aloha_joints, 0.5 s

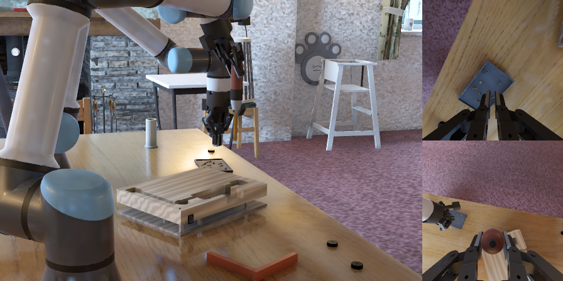R joints 43 20 76 121 104 28, 542 124 344, 46 9 -88, 19 -98 0, 33. L joints -7 12 115 127 90 -65, 575 346 103, -1 0 -100, -85 -52 1, 7. Camera -56 -1439 525, 32 92 -22, 95 -32 2
[-0.122, 0.213, 2.001, 2.213, 1.571, -1.140, 0.09, 0.744, 0.355, 1.333, 2.107, 1.820, 0.497, 0.38]

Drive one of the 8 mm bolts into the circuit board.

[-0.098, 0.227, 2.063, 2.287, 1.573, -1.476, 0.10, 0.744, 0.355, 1.333, 2.106, 1.821, 0.498, 0.27]
